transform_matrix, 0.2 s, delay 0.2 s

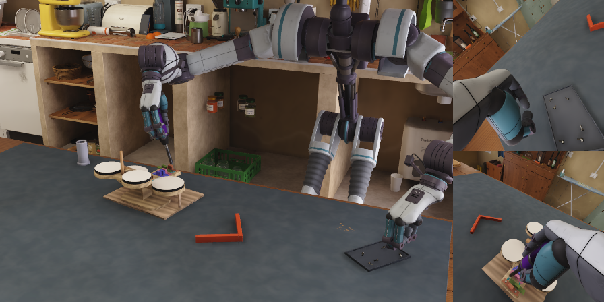R 645 -431 973, -10 20 -97, 99 16 -7, 25, tips 22 34 153, 34 80 154, 9 80 154. L 781 362 830, 0 0 -100, -91 42 0, 0, tips 24 -44 134, 27 -72 136, 9 -54 93. Base. Camera 2017 472 1547, -84 -41 -37, -44 90 0
right matrix: -0.138 0.985 -0.102 0.645 0.966 0.156 0.205 -0.431 0.217 -0.070 -0.974 0.973; gripper: 0.025; thumb: 0.022 0.034 0.153; index: 0.034 0.080 0.154; middle: 0.009 0.080 0.154
left matrix: -0.425 -0.905 0.000 0.781 -0.905 0.425 -0.002 0.362 0.002 -0.001 -1.000 0.830; gripper: 0.000; thumb: 0.024 -0.044 0.134; index: 0.027 -0.072 0.136; middle: 0.009 -0.054 0.093
base: 0.000 0.000 0.000

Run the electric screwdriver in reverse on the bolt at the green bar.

right matrix: 0.343 0.935 -0.094 0.645 0.926 -0.319 0.203 -0.430 0.160 -0.156 -0.975 0.975; gripper: 0.010; thumb: 0.024 0.058 0.146; index: 0.031 0.067 0.150; middle: 0.009 0.070 0.150
